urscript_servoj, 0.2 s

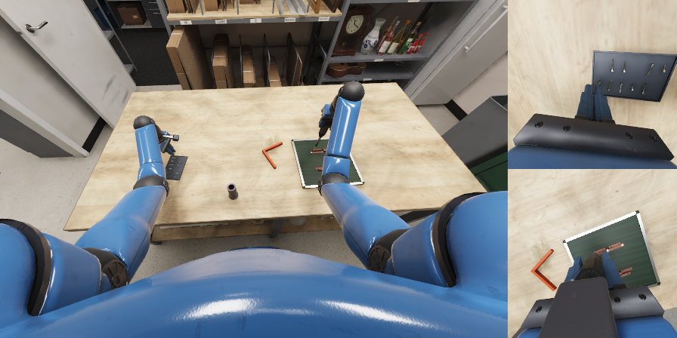R joints 16 37 89 2 -106 -5, 664 -370 209, 33 -6 -94, -17 -99 0, 37. L joints 20 42 54 6 -89 54, 665 401 53, 13 -5 -99, -95 28 -14, 6. Torso joints 623. Base. Camera 99 -4 773, 52 -3 -86, -6 -100 0
servoj([0.2707, 0.6534, 1.5512, 0.0355, -1.8575, -0.0861]) # right
rq_move(154) # right
servoj([0.3443, 0.7300, 0.9351, 0.1020, -1.5523, 0.9387]) # left
rq_move(238) # left
set_torso([0.623])
set_base([0.000, 0.000, 0.0000])

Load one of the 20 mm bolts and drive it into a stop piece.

servoj([0.2709, 0.6518, 1.5563, 0.0358, -1.8607, -0.0862]) # right
rq_move(181) # right
servoj([0.3460, 0.8330, 0.7426, 0.0735, -1.5556, 0.9272]) # left
rq_move(233) # left
set_base([0.000, 0.000, -0.0001])
